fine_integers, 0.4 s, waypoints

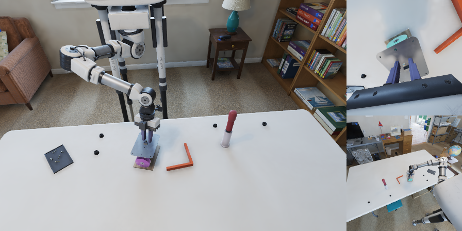R 696 53 108, 21 -10 -97, 50 87 2, 23. Base. Camera 1331 127 851, -72 6 -69, 9 100 -1
69556,5306,10785,7595,28137,-617,2329,0,0,0

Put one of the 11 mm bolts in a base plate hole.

69565,5306,10776,7627,28155,-490,2328,5,-26,1
